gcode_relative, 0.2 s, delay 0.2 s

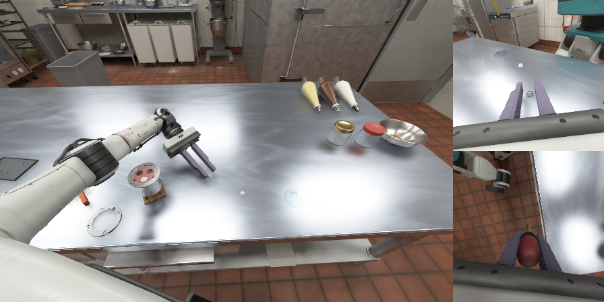R 384 -368 263, 0 1 -100, 100 2 0, 36. L 481 200 27, -38 -83 -41, -91 41 0, 27. Base. Head 18 45. Camera 147 25 498, 67 22 -71, 31 -95 0

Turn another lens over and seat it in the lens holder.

T1 G91 G1 X0.0 Y0.0 Z0.0 A0.0 B0.0 C0.0 S25.7
T2 G91 G1 X1.0 Y0.3 Z-6.1
